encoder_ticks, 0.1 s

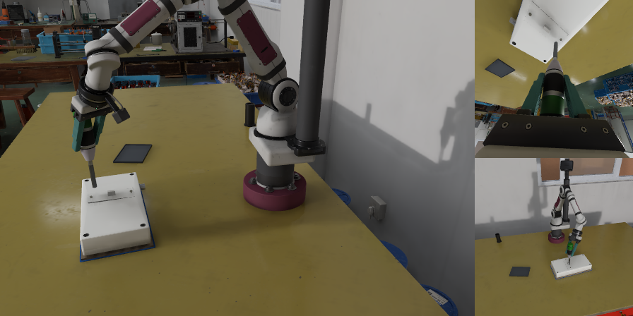R joints -12 26 100 -52 55 73, 465 -9 954, 30 -39 -87, 78 62 -1, 37. Camera 314 918 1303, -20 -89 -41, -97 22 0
1910,2344,3187,1462,2672,2881,37

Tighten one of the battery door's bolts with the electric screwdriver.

1903,2355,3169,1467,2663,2867,0
